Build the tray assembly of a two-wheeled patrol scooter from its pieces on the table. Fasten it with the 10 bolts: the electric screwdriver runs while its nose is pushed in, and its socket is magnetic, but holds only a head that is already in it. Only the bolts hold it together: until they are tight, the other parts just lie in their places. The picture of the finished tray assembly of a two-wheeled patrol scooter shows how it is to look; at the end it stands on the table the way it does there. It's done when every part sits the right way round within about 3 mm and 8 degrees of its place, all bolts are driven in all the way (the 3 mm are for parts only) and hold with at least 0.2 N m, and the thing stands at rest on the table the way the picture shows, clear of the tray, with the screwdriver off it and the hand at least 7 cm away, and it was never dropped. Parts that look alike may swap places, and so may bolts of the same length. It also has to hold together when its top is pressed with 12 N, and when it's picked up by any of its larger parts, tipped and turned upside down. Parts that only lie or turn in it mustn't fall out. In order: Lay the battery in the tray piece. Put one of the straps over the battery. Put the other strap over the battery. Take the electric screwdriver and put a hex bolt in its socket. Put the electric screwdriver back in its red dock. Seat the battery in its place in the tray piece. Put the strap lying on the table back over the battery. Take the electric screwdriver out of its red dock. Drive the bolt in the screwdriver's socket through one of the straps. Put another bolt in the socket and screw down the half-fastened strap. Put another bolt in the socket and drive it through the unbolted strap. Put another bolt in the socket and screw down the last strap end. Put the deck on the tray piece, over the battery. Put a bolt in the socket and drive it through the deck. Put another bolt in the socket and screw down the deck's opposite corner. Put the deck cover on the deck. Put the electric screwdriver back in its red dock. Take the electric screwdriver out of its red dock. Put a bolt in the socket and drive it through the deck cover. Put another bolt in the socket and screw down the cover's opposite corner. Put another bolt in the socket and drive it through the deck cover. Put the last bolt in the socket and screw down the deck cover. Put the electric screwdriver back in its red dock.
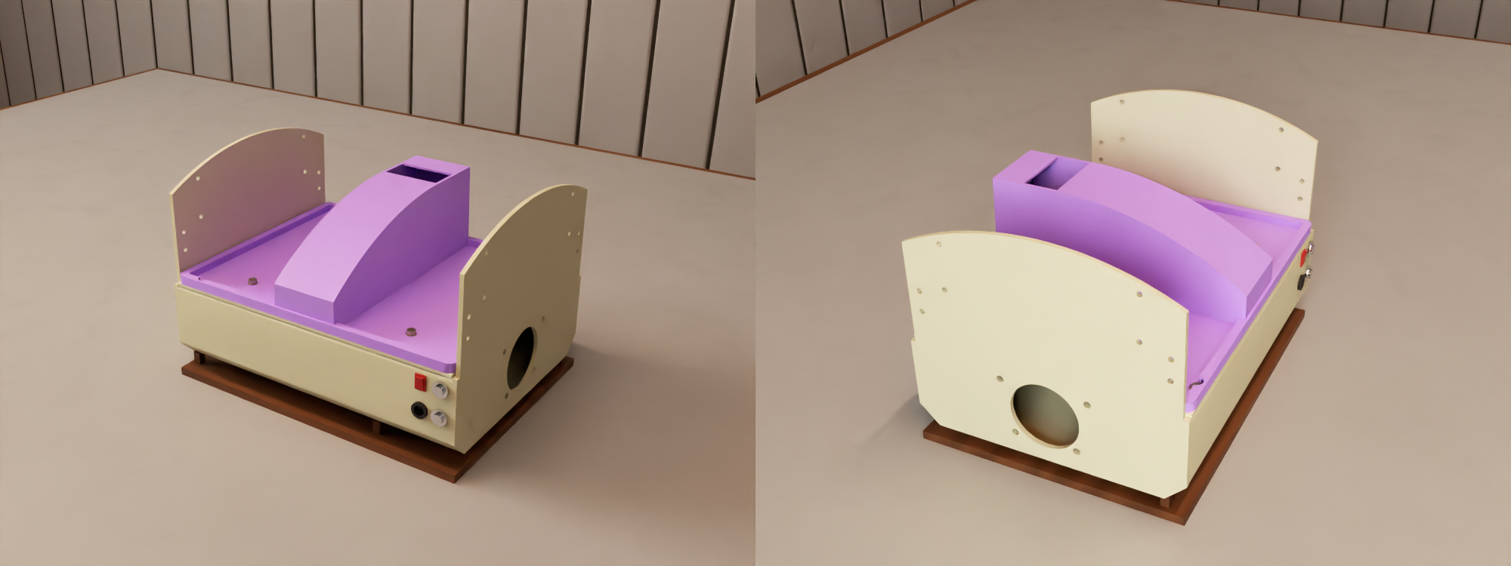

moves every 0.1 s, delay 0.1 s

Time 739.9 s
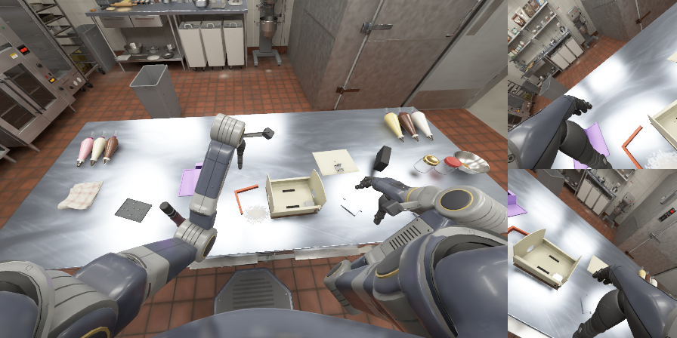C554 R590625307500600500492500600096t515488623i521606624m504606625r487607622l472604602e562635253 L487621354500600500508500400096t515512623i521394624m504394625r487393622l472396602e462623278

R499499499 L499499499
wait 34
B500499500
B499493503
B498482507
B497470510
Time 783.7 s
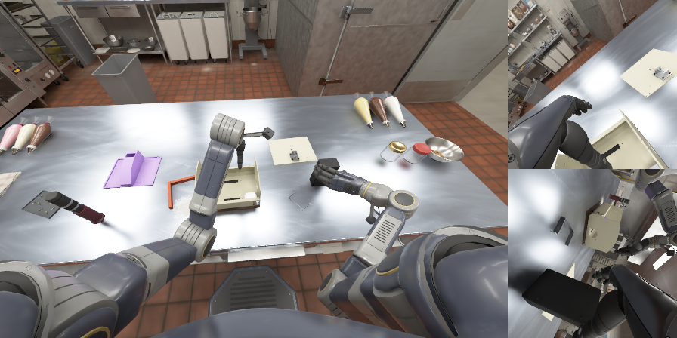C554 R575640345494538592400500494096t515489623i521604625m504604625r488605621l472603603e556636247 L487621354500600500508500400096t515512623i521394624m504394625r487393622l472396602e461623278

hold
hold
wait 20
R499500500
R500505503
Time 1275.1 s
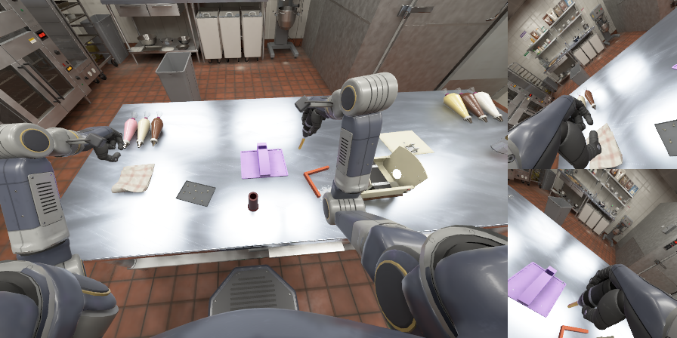C554 R544592356499599514492486599027t516527624i524569625m507570625r490543556l479542551e563615297 L393606339499599514508514401004t518466606i518440608m506456574r490460566l479461560e395613251

hold
hold
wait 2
Ri497485496
hold
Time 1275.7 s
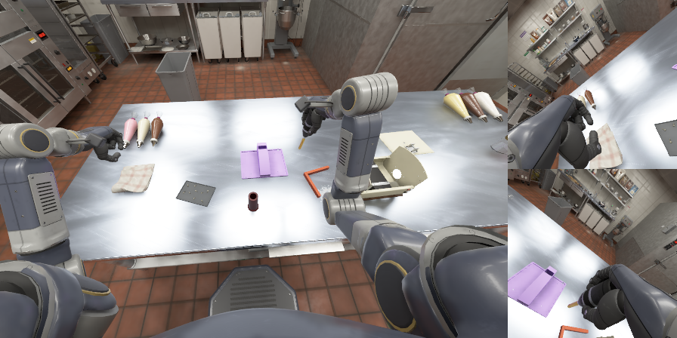C554 R544592356499599514492486599028t516527624i524569625m507570625r490543556l479542551e563615297 L393606339499599514508514401004t518466606i518440608m506456574r490460566l479461560e395613251

hold
hold
hold
hold
hold
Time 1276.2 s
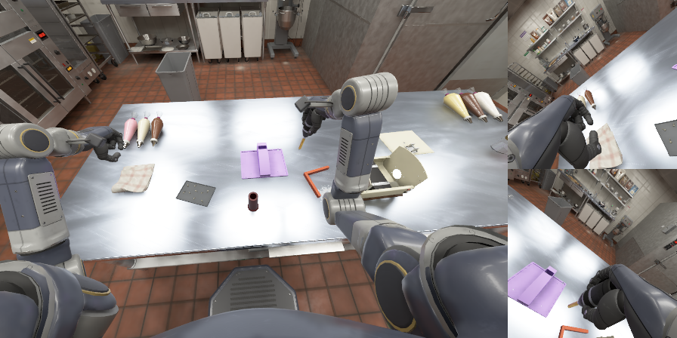C554 R544592356499599514492486599028t516527624i523570625m507570625r490543556l479542551e563615297 L393606339499599514508514401004t518466606i518440608m506456574r490460566l479461560e395613251

hold
hold
hold
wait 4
Rt502531487
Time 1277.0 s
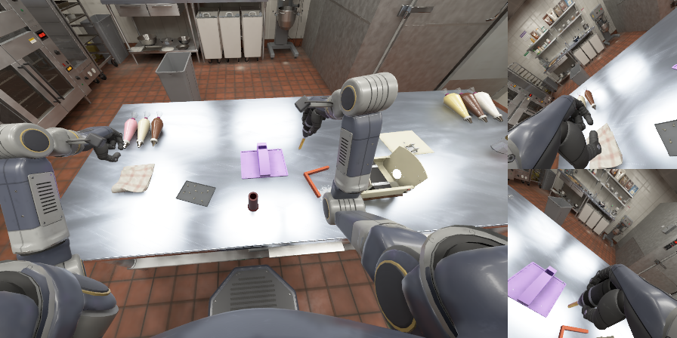C554 R544592356499599514492486599028t516527624i523570625m507570625r490543556l479542551e563615297 L393606339499599514508514401004t518466606i518440608m506456574r490460566l479461560e395613251

hold
hold
hold
Rm499484494
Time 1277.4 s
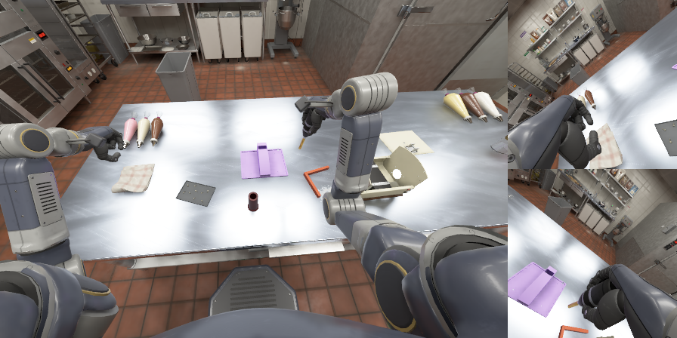C554 R544592356499599514492486599028t516527624i523570625m507570625r490543556l479542551e563615297 L393606339499599514508514401004t518466606i518440608m506456574r490460566l479461560e395613251

hold
Ri498485496
hold
hold
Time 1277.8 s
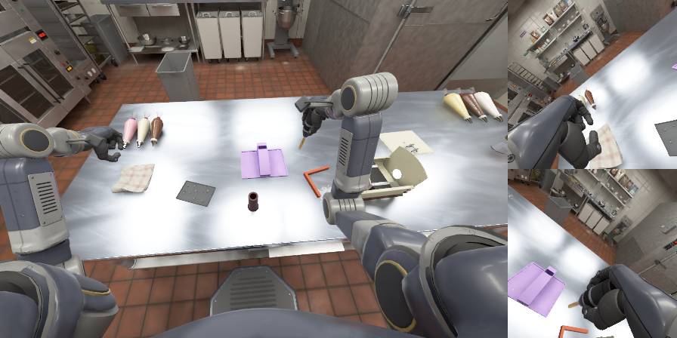C554 R544592356499599514492486599027t516527624i523570625m506570625r490543556l479542551e563615297 L393606339499599514508514401004t518466606i518440608m506456574r490460566l479461560e395613251

Rt502531488
hold
hold
hold
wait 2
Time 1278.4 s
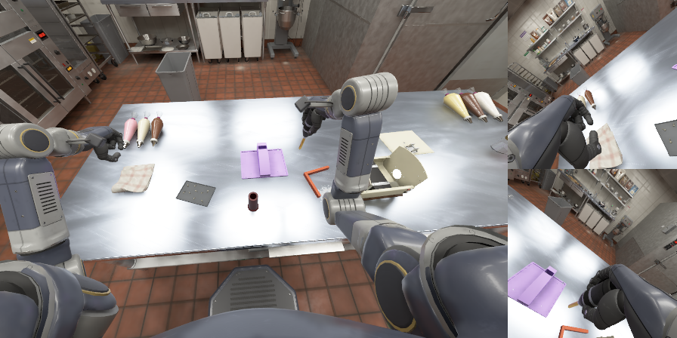C554 R544592356499599514492486599028t516527624i523570625m506570625r490543556l479542551e563615297 L393606339499599514508514401004t518466606i518440608m506456574r490460566l479461560e395613251

hold
hold
hold
hold
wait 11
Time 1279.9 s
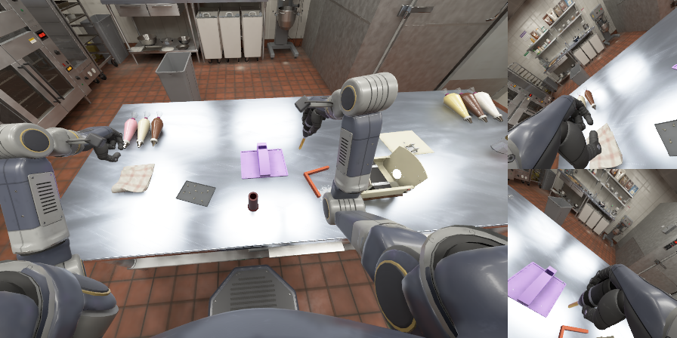C554 R544592356499599514492486599028t516527624i523570625m506570625r490543556l479542551e563615297 L393606339499599514508514401004t518466606i518440608m506456574r490460566l479461560e395613251

hold
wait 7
Rt501531488
hold
hold
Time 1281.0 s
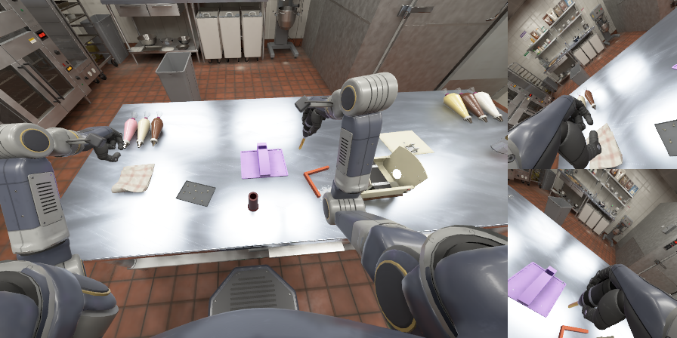C554 R544592356499599514492486599028t515527624i523569625m506571625r490543556l479542551e563615297 L393606339499599514508514401004t518466606i518440608m506456574r490460566l479461560e395613251

hold
Rt503531488
hold
hold
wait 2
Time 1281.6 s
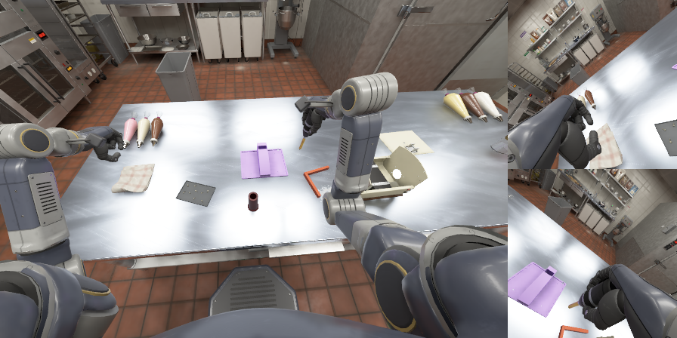C554 R544592356499599514492486599028t514527624i523569625m506571625r490543556l479542551e563615297 L393606339499599514508514401004t518466606i518440608m506456574r490460566l479461560e395613251

hold
hold
hold
hold
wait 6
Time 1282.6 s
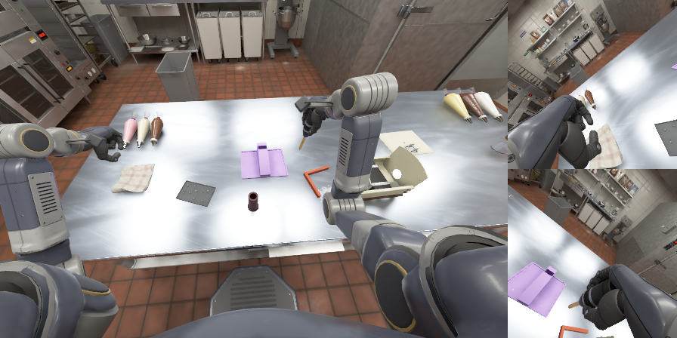C554 R544592356499599514492486599028t514527624i523569625m506571625r490543556l479542551e563615297 L393606339499599514508514401004t518466606i518440608m506456574r490460566l479461560e395613251

hold
R495498499 L506501500500500497500
R485499501499499500500t504531488 L515505503500499493500
R474500504497498500500 L526509506500498488500
R465500506496498500500 L537512508500498482500
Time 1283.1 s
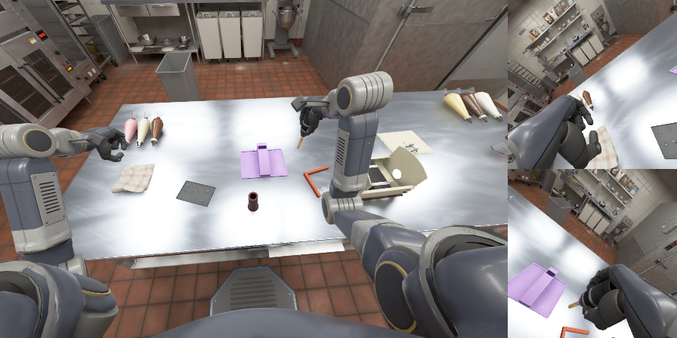C554 R540592357499599513491487599028t515527624i523569625m506570625r490543556l479542551e560614299 L398607341506599514510513401004t518466606i518440608m506456574r490460566l479461560e398615253

R459500506497498499500 L543513509501497479500
R458501506497498499500 L544514507502497479500
R458502506497498500500 L543514506502497479500e523517497
R458502506497498500500 L543513507502497479500
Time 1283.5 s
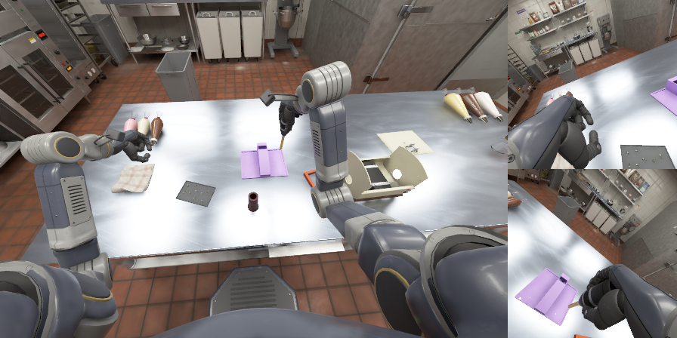C554 R521593360500600506487494599027t515527624i523569625m506570625r490543556l479542551e552610303 L418613344536592516518510402004t518466606i518440608m506456574r490460566l479461560e408623253

R456501505496498500500 L543514508502498479500
R455502505496498500500 L542515509503497479500
R460501505497498500500 L542515509503497480500
R469499504498498500500 L543514509503497480500
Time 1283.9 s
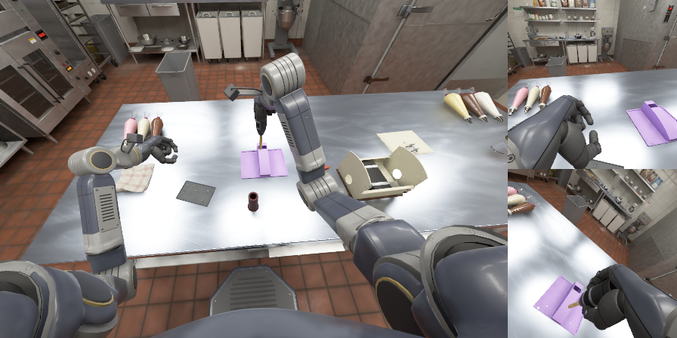C554 R501595362500600500484500599027t515527624i523569625m506570625r490543556l479542551e541604306 L438619349563575521525506403004t518466606i518440608m506456574r490460566l479461560e422630250

R481498502 L543514509504497479500
R493498500 L543515508505497479500
L544516508505497480500
L544517508505497480500
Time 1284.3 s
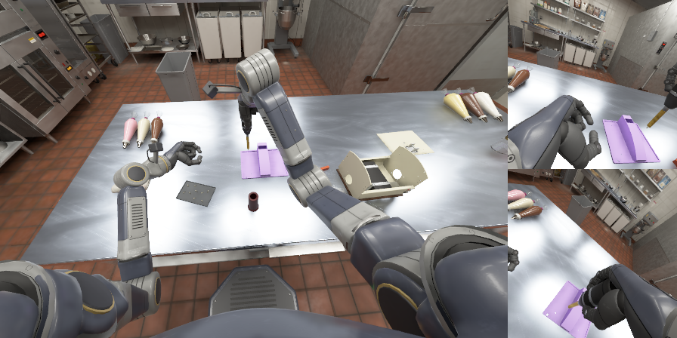C554 R494595363500600499483501599027t515527624i523569625m506570625r490543556l479542551e538602307 L457625354582550528530503405004t518466606i518440608m506456574r490460566l479461560e435635243

L544516509506497480500
L544515510506497480500
L539514509505497482500
L531512507504497485500
